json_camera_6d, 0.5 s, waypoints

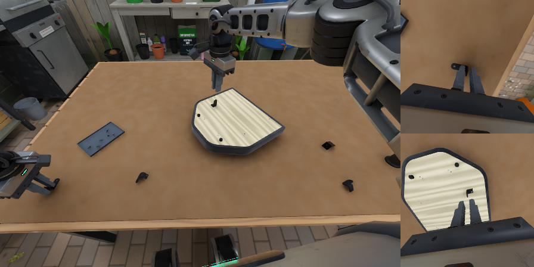R 61 -175 581, 0 64 77, -54 -65 54, 12. L -468 166 473, 0 64 77, -1 77 -64, 13. Base. Head -11 50. Camera 487, 0 -64 -77
{"right": {"position": [0.061, -0.175, 0.581], "rotation": [-0.845, 0.413, -0.341, -0.536, -0.649, 0.541], "gripper": 0.012}, "left": {"position": [-0.468, 0.166, 0.473], "rotation": [1.000, 0.012, -0.006, -0.013, 0.766, -0.643], "gripper": 0.013}, "base": [0.000, 0.000, 0.000], "head": [-0.196, 0.873]}

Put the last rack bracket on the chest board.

{"right": {"position": [0.061, -0.174, 0.581], "rotation": [-0.844, 0.413, -0.341, -0.536, -0.648, 0.542], "gripper": 0.012}, "left": {"position": [-0.468, 0.166, 0.473], "rotation": [1.000, 0.012, -0.006, -0.013, 0.766, -0.643], "gripper": 0.000}, "base": [0.000, 0.000, 0.000], "head": [-0.199, 0.871]}
